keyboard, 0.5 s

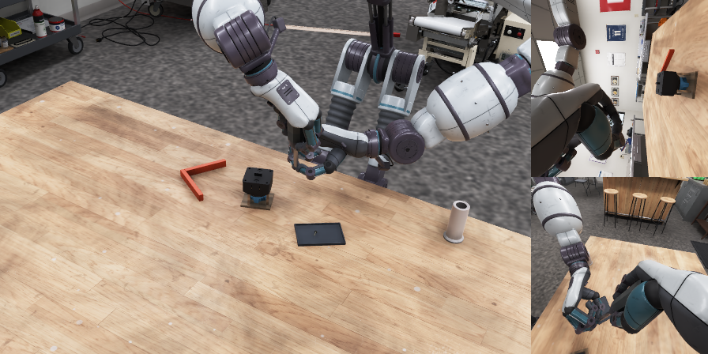R 81 639 1105, 5 90 43, 74 25 -62, 25, tips 22 33 154, 34 79 155, 9 79 154. L 86 758 1158, -75 44 -50, 66 43 -62, 0, tips 24 -53 132, 28 -67 135, 9 -55 83. Base. Camera 1699, 1 56 83, 100 -3 0

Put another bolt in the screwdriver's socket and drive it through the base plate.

R> d1 r5 s9 x15 L> d1 f1 w1 index 0 3 -2 middle 0 0 -3
